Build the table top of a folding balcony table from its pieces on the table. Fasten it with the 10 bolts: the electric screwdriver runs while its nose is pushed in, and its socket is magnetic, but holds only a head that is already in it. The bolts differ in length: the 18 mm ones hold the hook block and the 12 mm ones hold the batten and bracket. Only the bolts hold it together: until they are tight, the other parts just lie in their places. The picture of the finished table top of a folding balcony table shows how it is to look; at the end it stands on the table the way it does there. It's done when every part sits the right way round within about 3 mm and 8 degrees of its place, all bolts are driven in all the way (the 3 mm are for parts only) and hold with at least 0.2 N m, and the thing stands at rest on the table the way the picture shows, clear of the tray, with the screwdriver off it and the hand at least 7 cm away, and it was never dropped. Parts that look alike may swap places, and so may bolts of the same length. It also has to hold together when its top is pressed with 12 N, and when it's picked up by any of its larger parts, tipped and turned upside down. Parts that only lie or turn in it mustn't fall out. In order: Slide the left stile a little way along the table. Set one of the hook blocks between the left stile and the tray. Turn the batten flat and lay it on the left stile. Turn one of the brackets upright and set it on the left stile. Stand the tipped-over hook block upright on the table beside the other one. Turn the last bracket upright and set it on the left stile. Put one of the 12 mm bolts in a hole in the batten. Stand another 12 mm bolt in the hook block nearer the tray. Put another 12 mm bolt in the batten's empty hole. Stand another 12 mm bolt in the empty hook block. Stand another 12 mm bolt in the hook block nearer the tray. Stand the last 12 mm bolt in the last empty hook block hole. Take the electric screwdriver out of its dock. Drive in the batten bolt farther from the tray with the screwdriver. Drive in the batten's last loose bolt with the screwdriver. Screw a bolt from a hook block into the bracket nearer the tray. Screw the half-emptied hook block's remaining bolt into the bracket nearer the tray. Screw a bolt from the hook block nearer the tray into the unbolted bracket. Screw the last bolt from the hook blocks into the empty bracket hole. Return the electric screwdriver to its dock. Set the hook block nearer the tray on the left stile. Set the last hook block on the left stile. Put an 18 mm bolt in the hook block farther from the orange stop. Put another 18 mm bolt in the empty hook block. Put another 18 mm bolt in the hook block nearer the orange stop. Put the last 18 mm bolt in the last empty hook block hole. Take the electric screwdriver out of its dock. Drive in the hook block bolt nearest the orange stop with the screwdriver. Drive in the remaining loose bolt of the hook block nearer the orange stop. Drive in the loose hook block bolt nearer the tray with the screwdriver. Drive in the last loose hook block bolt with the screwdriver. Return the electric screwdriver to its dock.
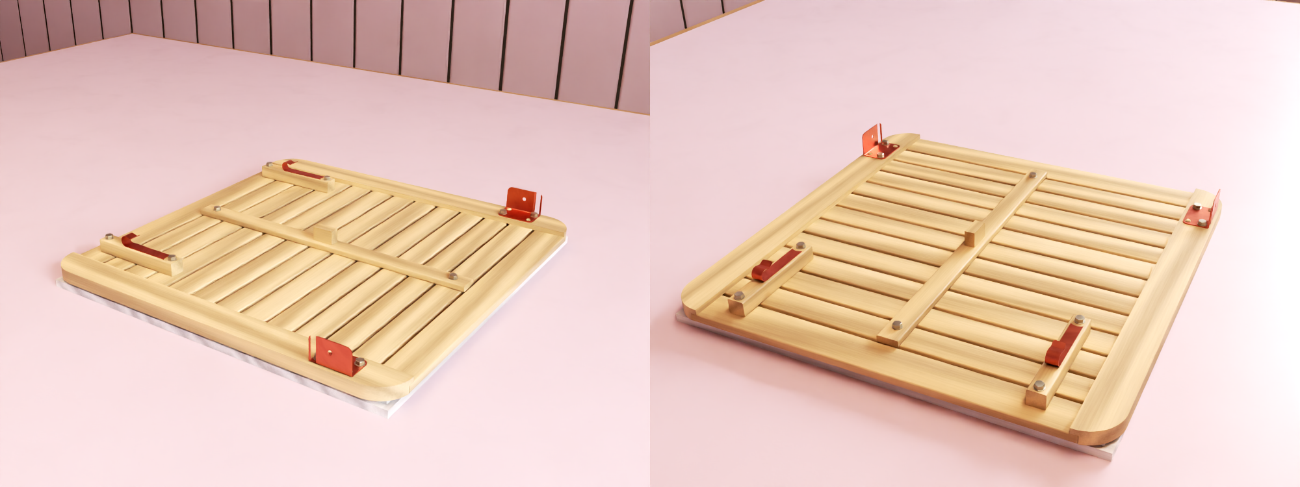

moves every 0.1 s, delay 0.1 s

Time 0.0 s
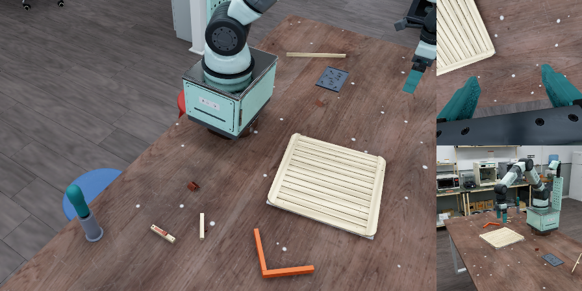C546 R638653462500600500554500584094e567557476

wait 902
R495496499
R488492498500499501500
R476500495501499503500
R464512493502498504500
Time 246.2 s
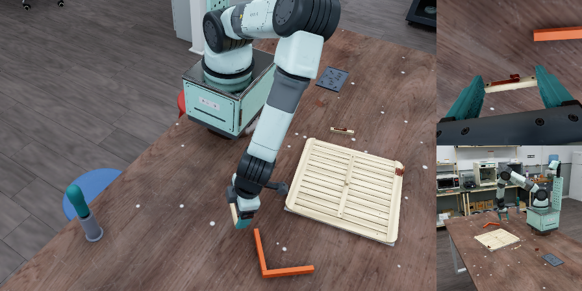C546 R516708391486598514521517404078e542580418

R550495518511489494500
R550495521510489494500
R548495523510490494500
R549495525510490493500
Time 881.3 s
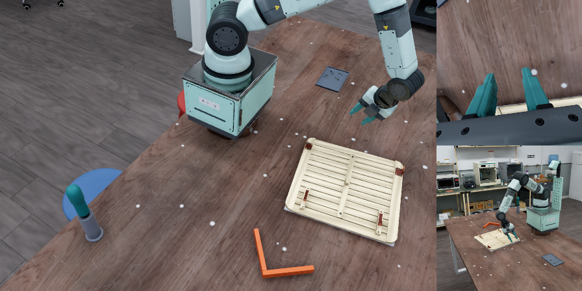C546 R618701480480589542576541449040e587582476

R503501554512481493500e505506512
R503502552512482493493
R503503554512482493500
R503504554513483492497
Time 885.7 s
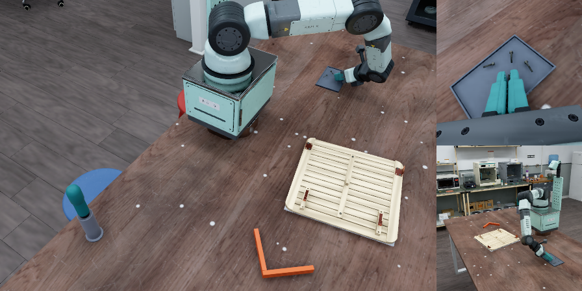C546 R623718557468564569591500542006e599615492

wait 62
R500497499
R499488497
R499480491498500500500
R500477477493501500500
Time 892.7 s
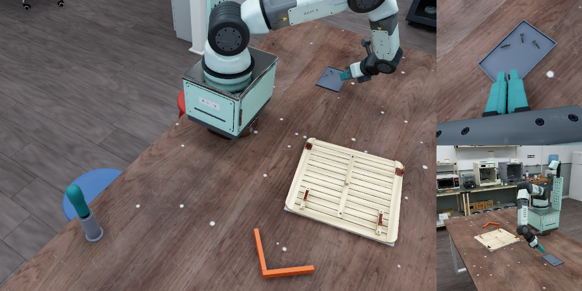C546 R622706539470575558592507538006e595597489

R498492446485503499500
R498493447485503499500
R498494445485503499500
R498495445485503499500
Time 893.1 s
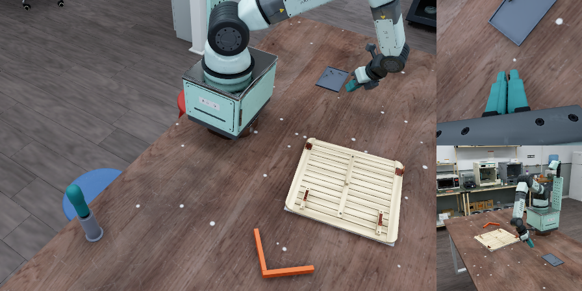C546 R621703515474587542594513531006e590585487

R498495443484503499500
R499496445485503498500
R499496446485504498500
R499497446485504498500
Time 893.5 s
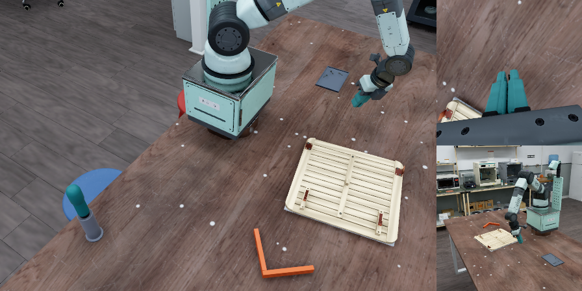C546 R620701491478595523596516523006e587579486

R499497444485504497500
R498498446485504497500
R498498444485504497500
R498498444485504496500
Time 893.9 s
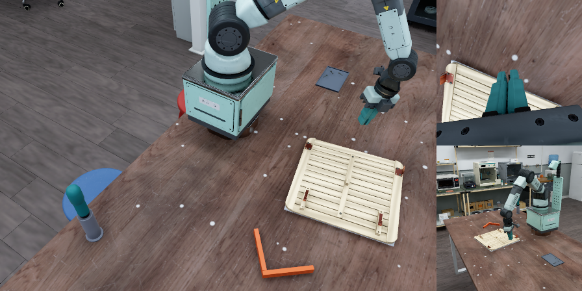C546 R619700467483598503598517513006e585576487

R498499443485504496500
R499500445485504496500
R499501444485504496500
R499501445485504495500
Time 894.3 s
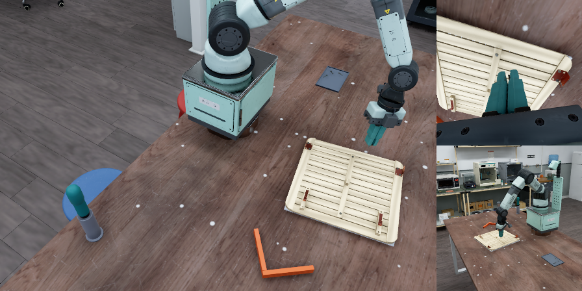C546 R618699442488598482599513503006e586578486

R498502446486504495500
R498504444486504495500
R499506445486503495500
R499508445486503494500
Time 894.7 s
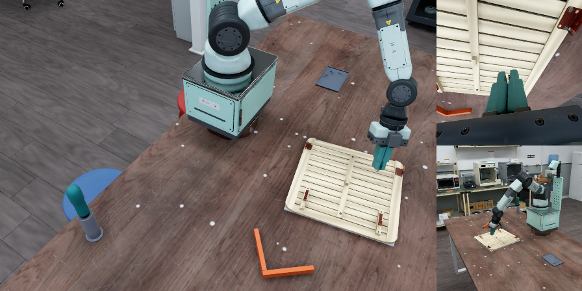C546 R617700418493592462600506496006e589583484

R499510451487503494500
R499513459489503495500
R500516472493502497500
R500518485496500498500
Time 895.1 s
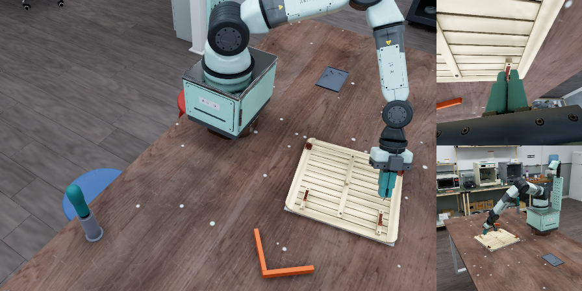C546 R616705398498585447600497491006e594594480

R500516495498500499500
R500509500
hold
hold
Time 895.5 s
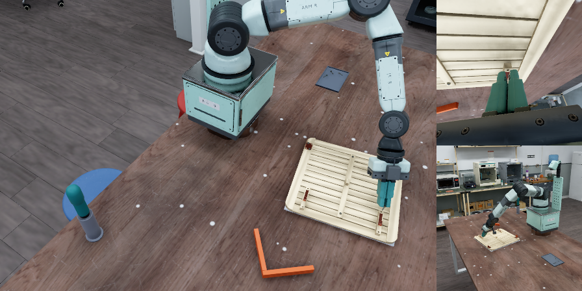C546 R616711396498584445599496491006e596601479

R500500500
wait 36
R500501500
R500502500
R500503500
R500505500
R500506500
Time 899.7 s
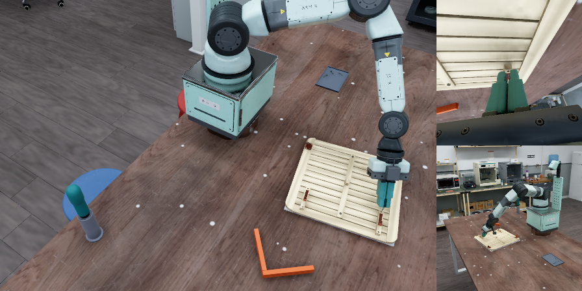C546 R616711396498584445599496491006e596602479

R500506500
R500505500
R500505500
R500506500
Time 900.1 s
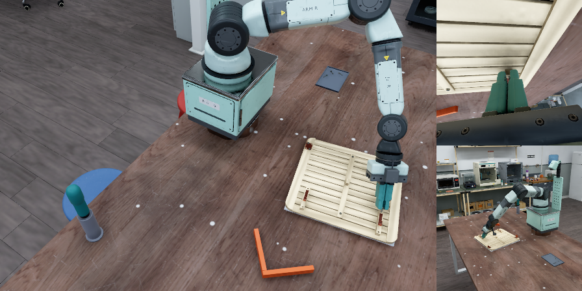C546 R616714396498584445599496491006e597604478

R500506500
R500504500
R500500500
hold
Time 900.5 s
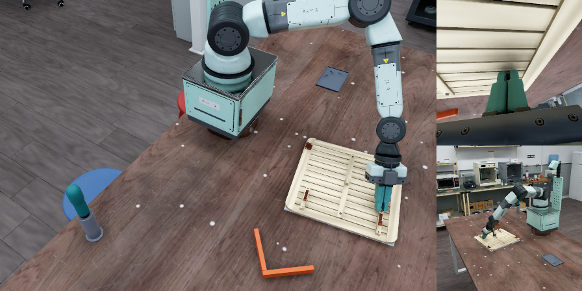C546 R616716396498584445599496491006e597605478

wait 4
R500500500500500500508
hold
hold
hold
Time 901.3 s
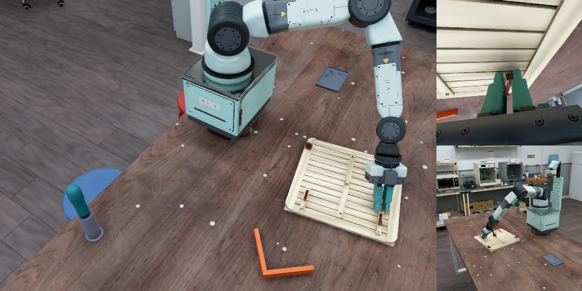C546 R616716396498584445599496491014e597605478

hold
hold
hold
hold
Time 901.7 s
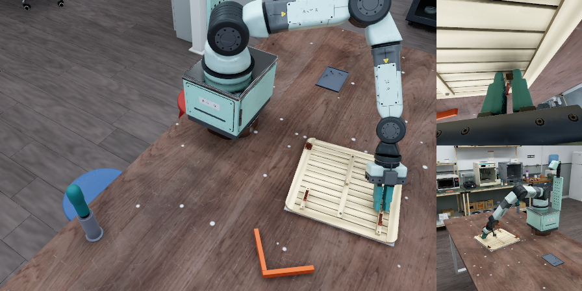C546 R616716396498584445599496491014e597605478

hold
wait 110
R500499500
R500491502500499501500
R500481505500497501500
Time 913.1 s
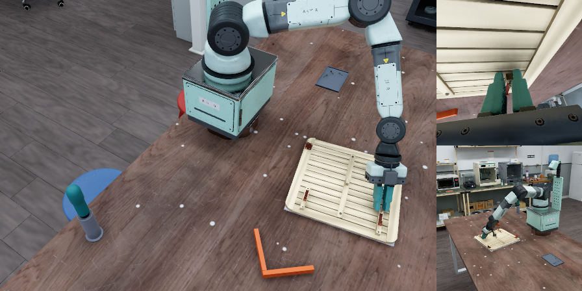C546 R616716396498584445599496491014e597605478

R501477517499491505500
R501479531499484509500
R501483541498480512500
R500487545498477513504
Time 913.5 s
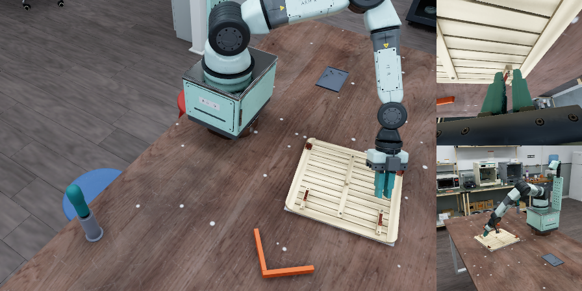C546 R616707403500583445600503504014e595597486

R500491547498476514500
R500492546497477514500
R500494546497477514500
R501496547497477515500
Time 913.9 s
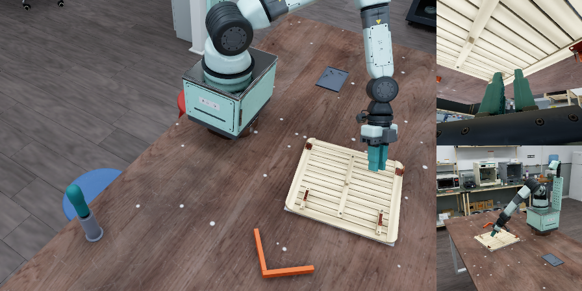C546 R617702423503581442589524538018e592592505

R501496548496477515500
R501497546496478515500
R501498547496477515500
R501498547496477515500
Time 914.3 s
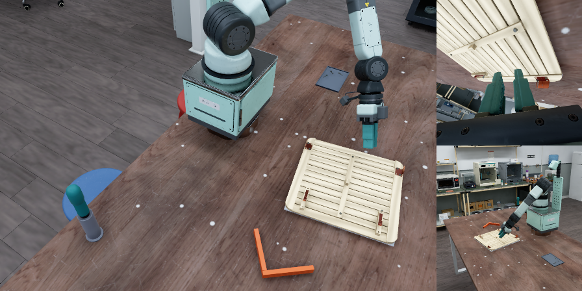C546 R617700444506579440563544564018e585591524

R500498548496477516500
R500498547495478516505
R500499546495478515500
R501500547495478516500
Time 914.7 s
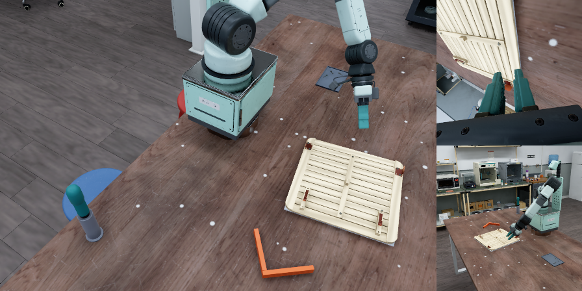C546 R618699464509577437526559576018e577590538

R501501548495478516497
R501501548495478516500
R501501548494478516500
R502501547494479516500
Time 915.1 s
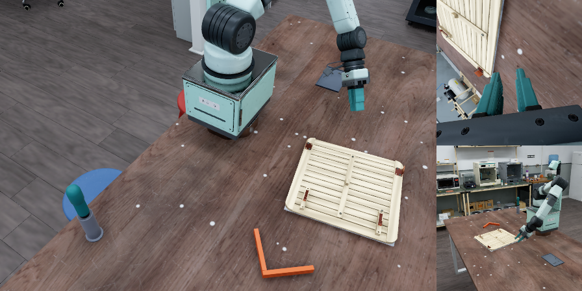C546 R618699485513575435485566574021e569589547

R501502546494479517500
R501502548494478517503
R501503547494479516500
R501503547493480517504
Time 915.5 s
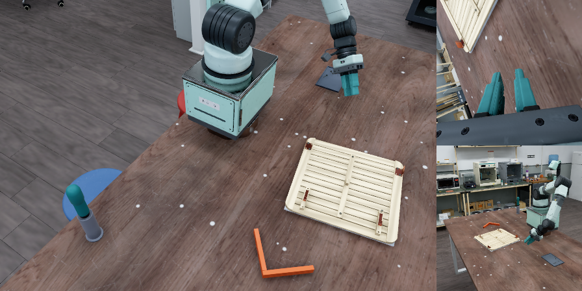C546 R619700506516572433447563556020e564590552

R501504547493480517500
R501504547493479517500
R501505546493480517500
R501506546493480517500
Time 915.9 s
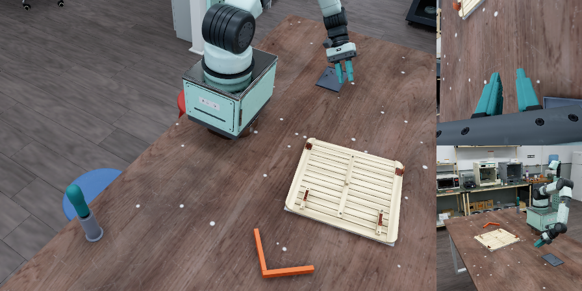C546 R619701527519570431418550528024e563594555

R501508546492480518500
R501509545492481517500
R501511546492481517500
R501512544492482517500
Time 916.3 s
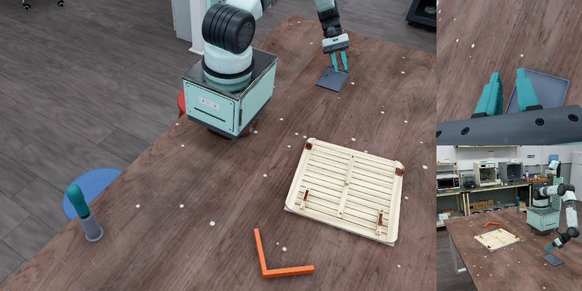C546 R620704547521567429404527497024e564603559

R501514539493484515500
R500516531494487512500
R500518520496491508500
R500518510499495504500
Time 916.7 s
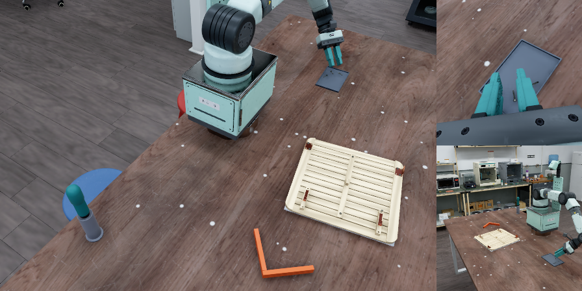C546 R621710564523564427404504473024e564619562

R500512503500498501500
hold
hold
R501500500
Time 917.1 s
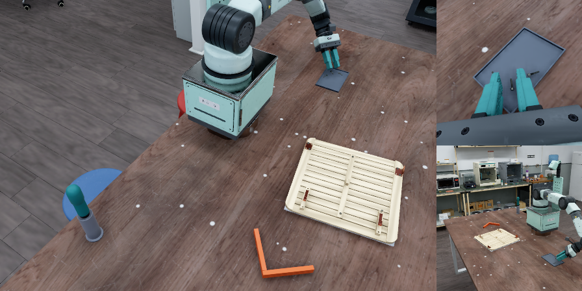C546 R621715566524564427405500468024e564626562

hold
hold
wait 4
R499501500500500500496
R499503500
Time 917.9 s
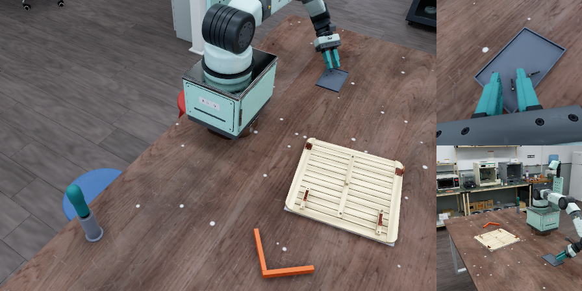C546 R621715566524564427405500468024e564626562

R498505501500500500496
R498505501500500500496
R499505500
R500504500500500500495
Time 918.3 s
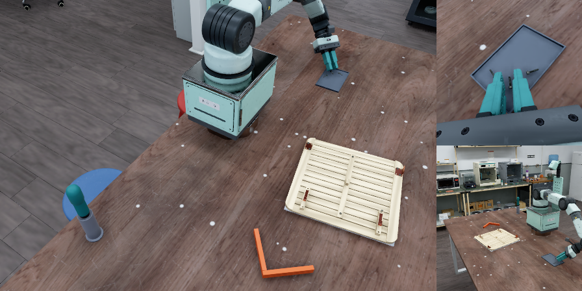C546 R620717567524564427405500468016e564627562

R501503500
R501503500
R500504500
R499504500
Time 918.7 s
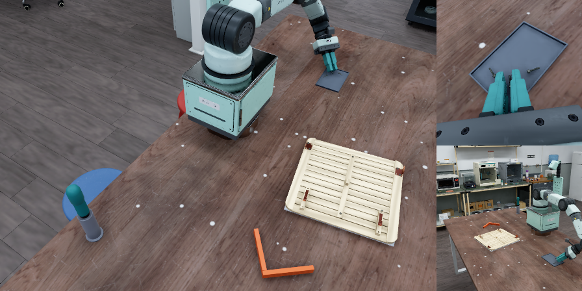C546 R620718567524564427405500468011e564629562

R500500500
hold
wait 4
R500500500500500500497
hold
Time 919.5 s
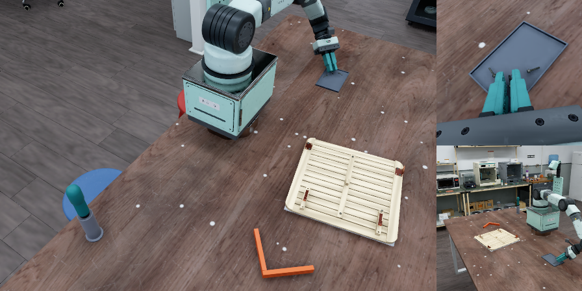C546 R620718567524564427405500468011e564630562

hold
R499500500500500500497
hold
R500500500
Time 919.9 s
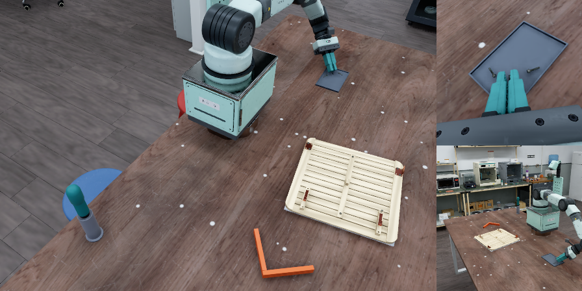C546 R620718567524564427405500469006e564629562

hold
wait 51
R500498500
R500489498501501499500
R500480494502503497500
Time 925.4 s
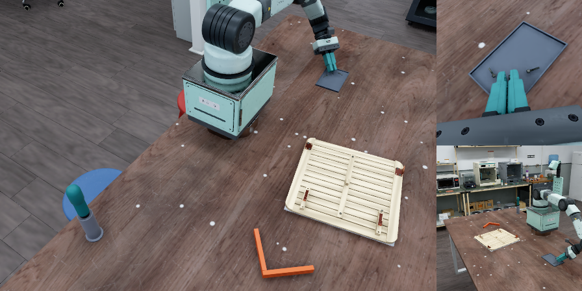C546 R620718567524564427405500469006e564629562

R502476482504509493500
R502478468506515488500
R502482460508518485500
R501486458508520484500
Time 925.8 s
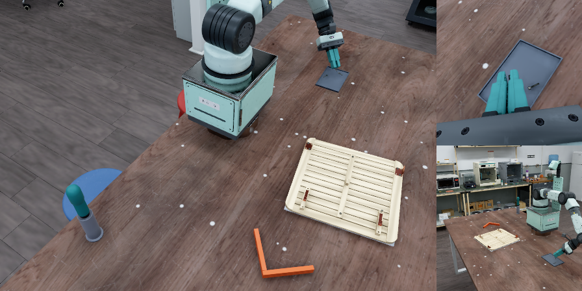C546 R621709559522566428403512481006e565614561

R501488456508521483500
R499490457508521484500
R498492457507521484500
R497493456507522484500
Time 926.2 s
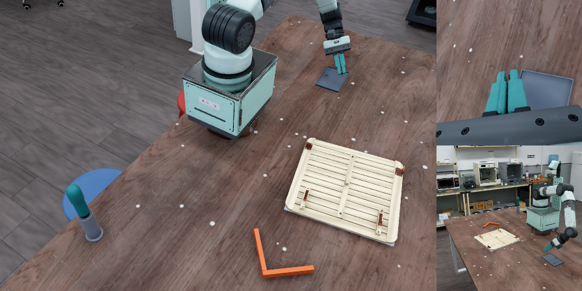C546 R620704540518570430408536513006e565600556

R495494456507522484500
R495494456506522485500
R493495457505522485500
R492495456505522485500
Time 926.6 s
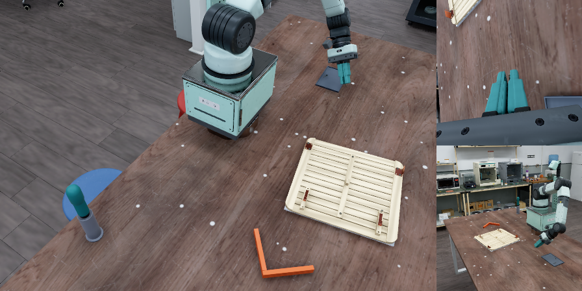C546 R618701521512573433429553545006e566592551

R491495457505523485500
R491496458504523485500
R490497459504523485500
R489497458504523485500
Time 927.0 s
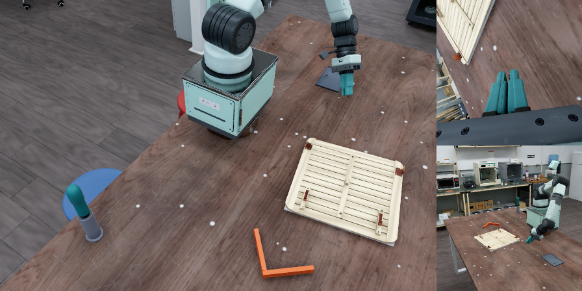C546 R614700502506575435462562568006e567587547

R489498459503523485500
R488498459503524485500
R486498460503524486500
R485498459502524486500
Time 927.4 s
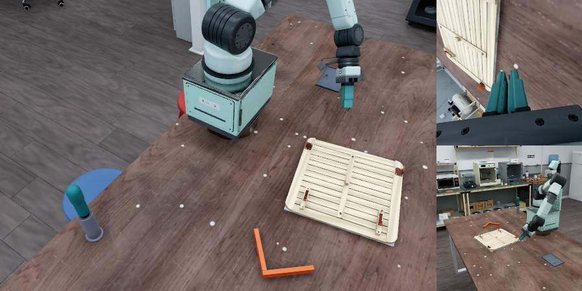C546 R609699484501578437504563578006e570585543

R484499461502524487500
R483500460502525486500
R483500462501524486500
R481500461500525486500
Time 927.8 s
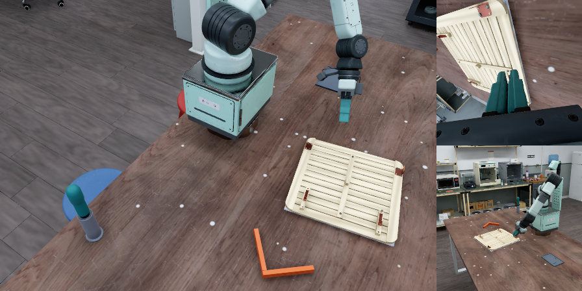C546 R602698467495580441545555571006e575584536

R480500463500525487500
R479500462500526487500
R479501463499526487500
R478502464498526487500
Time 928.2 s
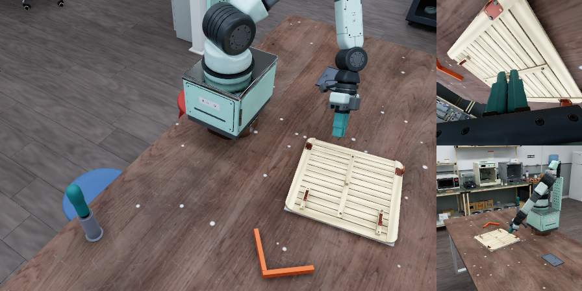C546 R593699450489582444578542547006e580584526

R477503465498526487500
R476503466498527488500
R476505466497527488500
R476506468497526488500
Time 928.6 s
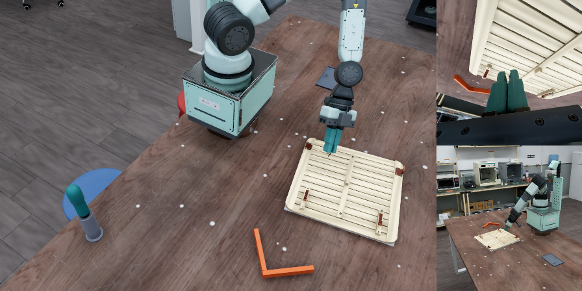C546 R583700435483583447596526510006e586584513

R476508470497525488500
R476510471496525489500
R480513477496521492500
R485516483497516493500
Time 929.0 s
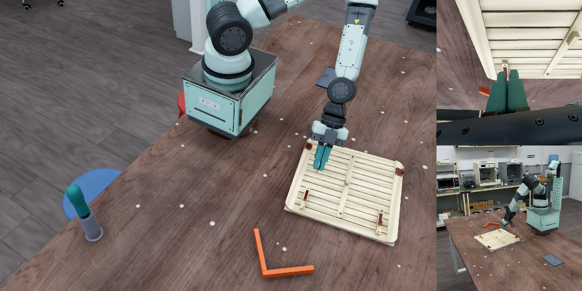C546 R572703421477584450595508471006e591587496

R491517490498510496500
R497515496499504498500
R499509499
hold
